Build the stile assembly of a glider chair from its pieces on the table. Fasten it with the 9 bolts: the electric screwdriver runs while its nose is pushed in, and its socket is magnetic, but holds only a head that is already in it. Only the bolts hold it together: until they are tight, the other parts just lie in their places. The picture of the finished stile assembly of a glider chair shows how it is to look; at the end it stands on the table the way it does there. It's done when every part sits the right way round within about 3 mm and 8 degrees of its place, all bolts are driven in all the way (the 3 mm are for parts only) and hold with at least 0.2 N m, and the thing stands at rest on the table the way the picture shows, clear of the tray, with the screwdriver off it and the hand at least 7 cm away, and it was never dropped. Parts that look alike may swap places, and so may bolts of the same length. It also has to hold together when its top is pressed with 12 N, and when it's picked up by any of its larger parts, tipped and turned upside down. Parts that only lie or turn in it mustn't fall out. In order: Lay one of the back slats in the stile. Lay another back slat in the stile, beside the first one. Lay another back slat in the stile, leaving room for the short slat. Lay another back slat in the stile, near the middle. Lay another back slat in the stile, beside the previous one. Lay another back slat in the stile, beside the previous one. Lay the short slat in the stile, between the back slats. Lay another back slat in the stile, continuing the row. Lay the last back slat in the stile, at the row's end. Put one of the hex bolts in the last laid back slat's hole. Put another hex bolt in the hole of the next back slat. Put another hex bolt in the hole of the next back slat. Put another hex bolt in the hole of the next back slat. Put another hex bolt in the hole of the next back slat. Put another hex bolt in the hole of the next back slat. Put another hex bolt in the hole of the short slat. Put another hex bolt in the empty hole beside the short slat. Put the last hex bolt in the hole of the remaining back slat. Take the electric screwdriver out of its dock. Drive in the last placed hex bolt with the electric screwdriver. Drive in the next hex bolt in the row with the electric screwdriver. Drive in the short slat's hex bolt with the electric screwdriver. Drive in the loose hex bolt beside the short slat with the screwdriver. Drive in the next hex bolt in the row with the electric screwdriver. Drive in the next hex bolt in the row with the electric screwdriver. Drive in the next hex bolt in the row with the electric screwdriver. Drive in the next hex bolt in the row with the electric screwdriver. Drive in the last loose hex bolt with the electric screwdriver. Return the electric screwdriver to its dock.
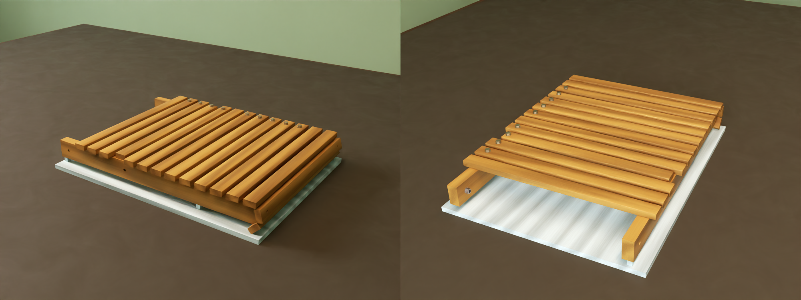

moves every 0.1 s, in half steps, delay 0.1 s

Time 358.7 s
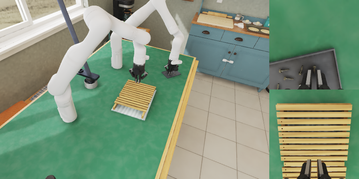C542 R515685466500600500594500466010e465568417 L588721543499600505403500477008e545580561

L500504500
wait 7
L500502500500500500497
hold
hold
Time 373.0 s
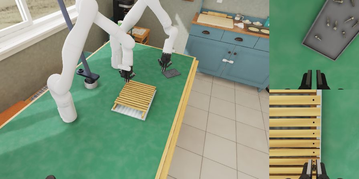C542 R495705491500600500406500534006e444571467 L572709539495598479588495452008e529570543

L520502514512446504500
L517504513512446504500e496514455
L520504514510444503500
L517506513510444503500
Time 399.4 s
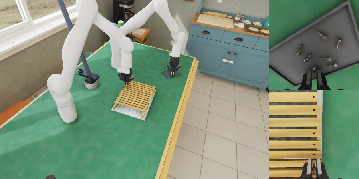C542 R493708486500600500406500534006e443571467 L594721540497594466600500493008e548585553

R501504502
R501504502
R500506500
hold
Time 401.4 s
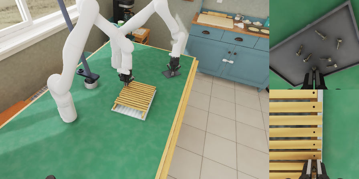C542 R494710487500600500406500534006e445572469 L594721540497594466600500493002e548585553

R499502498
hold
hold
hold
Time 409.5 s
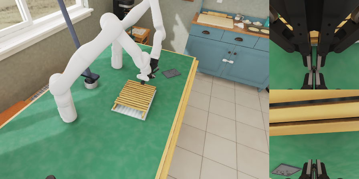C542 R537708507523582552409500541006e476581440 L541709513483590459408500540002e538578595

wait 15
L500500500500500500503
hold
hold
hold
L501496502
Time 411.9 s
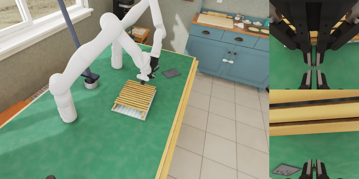C542 R537707507523582552409500541006e476581440 L541705515483590459408500540008e535576596

R462468467487498505500 L521492516507484508500
R432476461477498508500 L535502521515468518500
R416484456470496511500 L556506531522452526500
R413490453466496512500 L568508539528440530500
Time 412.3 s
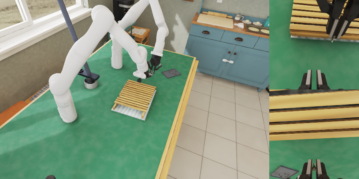C542 R527702500519588543408501540006e466573443 L547704519481591463404490524008e533574596

R411490456466496512500 L571508542530436530500
R411490456466496512500 L566508540531438527500
R416490456466496512500 L563508539530440525500
R416490456464496513500 L562508535531442521500
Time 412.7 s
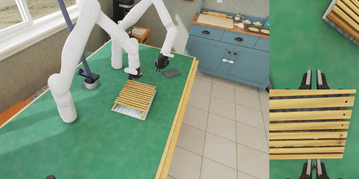C542 R511700491511596526407501537006e450567453 L559705527477593472406471482008e537575587

R424500460466498512500 L562508535530442519500
R434512466473498512500 L561508533530444519500
R452526473480498509500 L561510533530444517500
R476530487489498504500 L560512531531446514500
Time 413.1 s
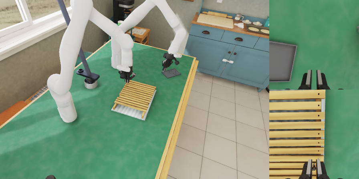C542 R494700482502600503406501535006e440565461 L574707535472594482432468434008e543578577

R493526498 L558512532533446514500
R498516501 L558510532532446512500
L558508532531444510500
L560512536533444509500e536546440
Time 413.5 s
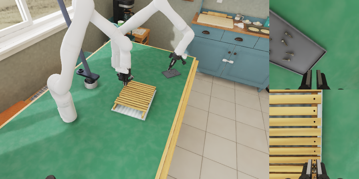C542 R492704482501600500406501534006e440567464 L586709542469595491468481407008e550585568

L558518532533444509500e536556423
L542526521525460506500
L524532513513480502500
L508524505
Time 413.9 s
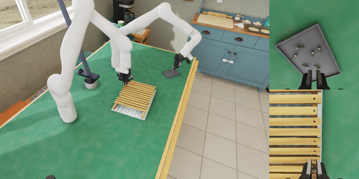C542 R492704482501600500406501534006e440568464 L597712548465594499502499400008e557595556

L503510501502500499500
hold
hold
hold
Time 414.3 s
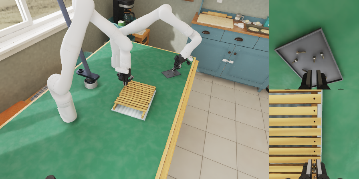C542 R492704482501600500406501534006e440568464 L597715548466594500502501400008e559598555

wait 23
R500504500 L500510500500502500500
R500512500 L502522499500506500500
R500516500501500502500 L500530500
R500514500 L502524499498504501500
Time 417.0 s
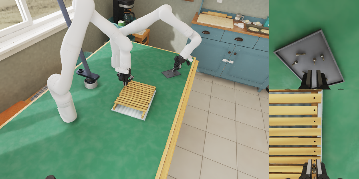C542 R492705482501600500406501534006e441568465 L597716548466594500501501400008e559599555

R501510502 L503516501
R500508500 L501512502
R500504500 L502506499
R500504500
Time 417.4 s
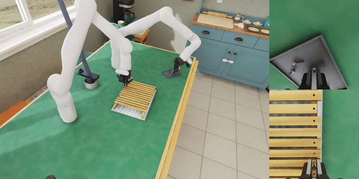C542 R492708482500600500406500534006e443569466 L598721548465594500499500400008e561602555

R501504502
R501506502
hold
hold
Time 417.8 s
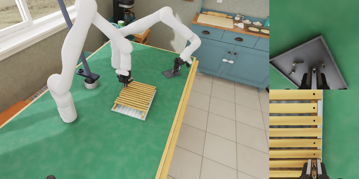C542 R492709482500600500406500534006e443570466 L598721548465594500499500400008e561602555

hold
hold
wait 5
L500502500500500500497
R499502498
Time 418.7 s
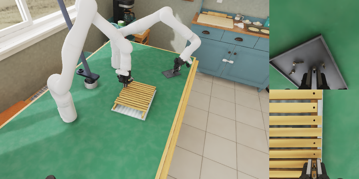C542 R492709482500600500406500534006e443570466 L598721548465594500499500400008e561602555

R499506498
R499508498
R500508500500498500505
hold
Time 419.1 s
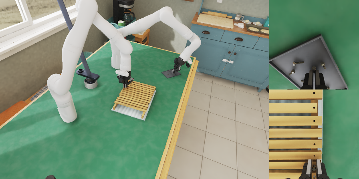C542 R492710482500600500406500534006e444570466 L598721548465594500499500400002e561602555

hold
hold
hold
hold
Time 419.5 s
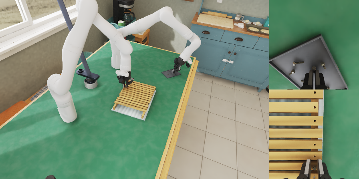C542 R492710482500600500406500533011e444570466 L598721548465594500499500400002e561602555

hold
hold
hold
hold
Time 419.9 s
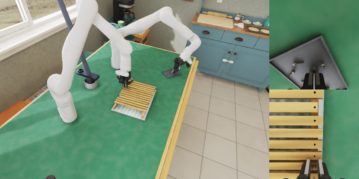C542 R492710482500600500406500533011e444570466 L598721548465594500499500400002e561602555

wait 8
R500498500 L497498499
R500486500 L498482501
R500472500 L498464501
R500468500 L503454501
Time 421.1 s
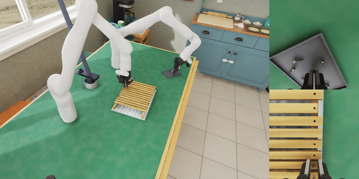C542 R492709482500600500406500533011e443570466 L597719548465594500499500400002e561601555

R504474501 L495464498500504500500
R520484508506502498500 L479480489491516499500
R541490519515504495500 L464488477482532496500
R564492530524504491500 L449496472473544495500e472454546
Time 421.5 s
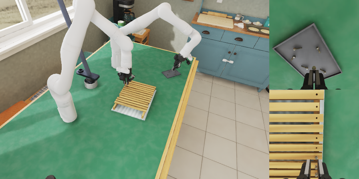C542 R495704483502600503406500534011e441567463 L595712546466594499491496401002e557595556

R580490539531504486500 L440494464468554493500e469454573
R588486542535504485500 L438492463467556491500
R588484542538504486500 L438490459468556488500
R592484543539504486500 L439492461467556486500e466464547
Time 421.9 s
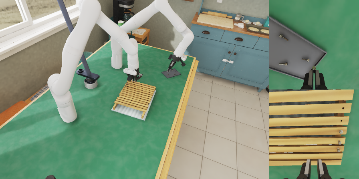C542 R511702491511596524407501537011e450568456 L583711539469595490453476415002e551586567

R594488540538504486500 L435494462469556486500
R589494540536504487500 L436492464469556486500
R581500541532504488500 L435490462469558484500
R555514533523504492500 L436492464468558482500
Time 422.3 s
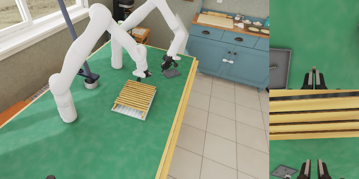C542 R530699500520586547408500539011e464571443 L569710531473595481421468448002e544579575

R530522523 L434492460469558479500
R510518516 L432490459468560478500
L429490458469562473500
R499502503 L425492459468562471500
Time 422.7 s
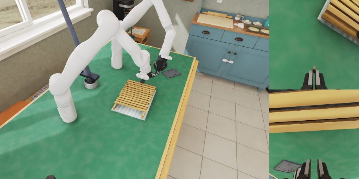C542 R536703504523582552409500541011e473577438 L555708522478593471403475495002e539576584

L425492457470562470500
L443498467477550477500
L464508477484532485500
L486510490491514493500
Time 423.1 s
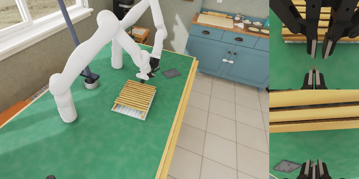C542 R536703505523582552409500541011e473577438 L542707515482591463406495534002e536575592

L494506496
hold
hold
hold
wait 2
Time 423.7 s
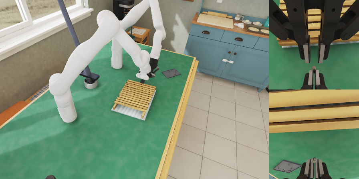C542 R536703505523582553409500541011e473577438 L540708513483590460408500540002e537577594

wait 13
R501506502
R505514507
R505520509
R504518511
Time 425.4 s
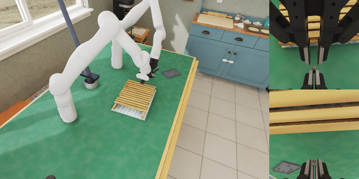C542 R536704505523582552409500541011e474578438 L540708513483590460408500540002e537577594

R503514509
R502508506
R501504504
R500504500501500502500
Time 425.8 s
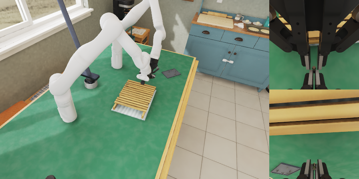C542 R537707507523582553409500541011e476581439 L540708513483590460408500540002e537577594

R500502500501500502496
hold
hold
R500500500500500500497
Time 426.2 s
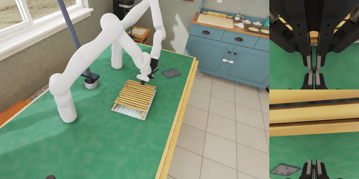C542 R537708507523582553409499541006e477581439 L540708513483590460408500540002e537577594

hold
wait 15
L500500500500500500503
hold
hold
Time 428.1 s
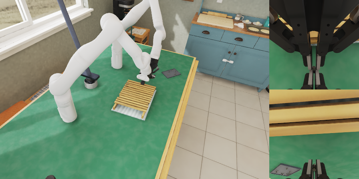C542 R537708507523582553409499541006e477581439 L540708513483590460408500540002e537577594

hold
L501492504
L504480511
R496490495 L507474512
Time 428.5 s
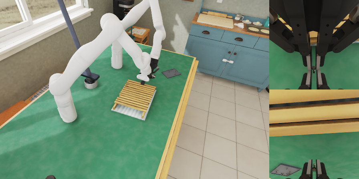C542 R537708507523582553409499541006e477581439 L540708514482590460408499540008e537577594

R492474484 L506478511
R471466468492498501500 L510486511501490504500
R443474455481498505500 L520494514508474510500
R418484451474496510500 L532502518513456519500
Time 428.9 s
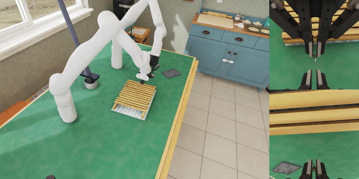C542 R534703503523583551409500540006e472577439 L542703516483590460407499537008e532574597

R414490444468496512500 L542504521517438524500
R413490442466496512500 L546506528520430525500
R413490449466496512500 L546506526521430522500
R416490450464496513500 L546506526520432520500
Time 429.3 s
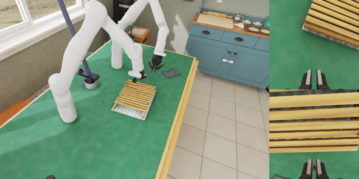C542 R517701492515593534407501538006e456568448 L550704521484592464402482496008e531571591

R414490451465496515500 L543504525518432519500
R414494451467496514500 L541504525518434519500
R423506453470496511500 L542506523517434517500
R435518462474496510500 L544506522517434517500e501492438
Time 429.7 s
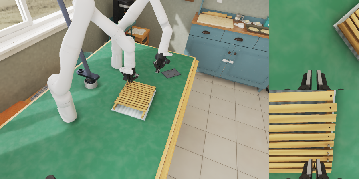C542 R499699482505599513406501535006e442564455 L559705526487594469420472448008e531569582

R461526476483498506500 L541506524514436516500e499492432
R484532491 L538504522514438514500
R497524499496500501500 L539504524515438512500
L538504522515440512500
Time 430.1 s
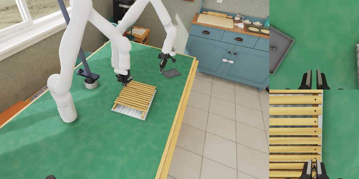C542 R490703477501600501406501534006e440565460 L568706531489596473457471414008e531568571

L538504522512440510500
L536506523512440510500
L538506522512440510500
L538506522512440509500
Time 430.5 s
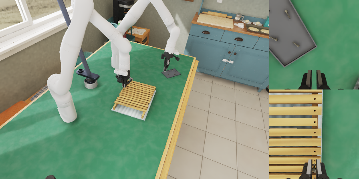C542 R490705476500600500406501534006e440566461 L575707536492597478501478402008e533569564

L536506523512440509500
L537506520509440507500
L537506519509440507500
L537506520511438507500
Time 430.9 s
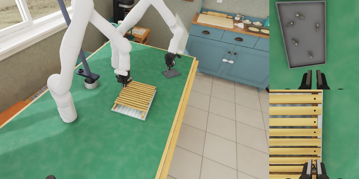C542 R490705476500600500406501534006e440566461 L583708541494598482544487411008e535572558

L535506521511438507500e511518447
L536506523510438505500e510522441
L537504520508440504500
L537504519508440504500
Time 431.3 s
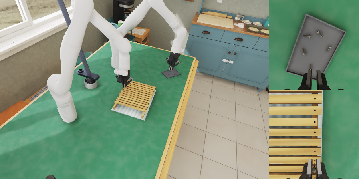C542 R490705476500600500406500534006e440566461 L591709545497599487580495440008e538575549

L537502520508442504500
L537506519507442502500
L535510521507440502500e518536449
L533516520507444502500e519542442
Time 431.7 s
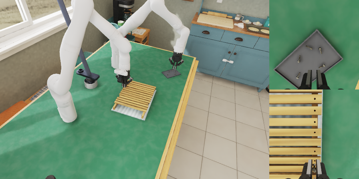C542 R490705476500600500406500534006e440566461 L599710549499600491598499479008e541580542

L524524513504462501500
L514526508502480499500
L505518502
hold
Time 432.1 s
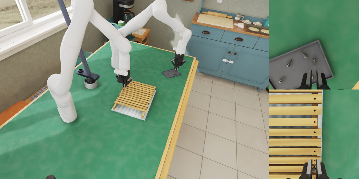C542 R490705477500600500406500534006e440566461 L604714552500600494600500508008e545587535

hold
hold
hold
hold
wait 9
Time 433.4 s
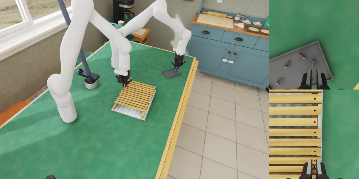C542 R490705476500600500406500534006e440566461 L604715552501600494600500509008e545588535

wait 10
R500504500 L500504500
R498510501 L499516498503506501500
R498516501 L497528499503510501500
R499514503 L499528496500510500500
R500510500 L501520502500506500500
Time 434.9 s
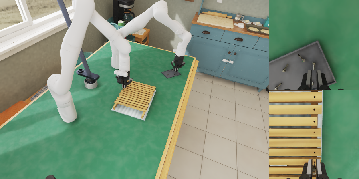C542 R490707477501600500406501533006e441567462 L604719551500600495600500504008e546589534

R500506500 L500514500
R501506502 L499510498
R501506502 L500504500
R500506500
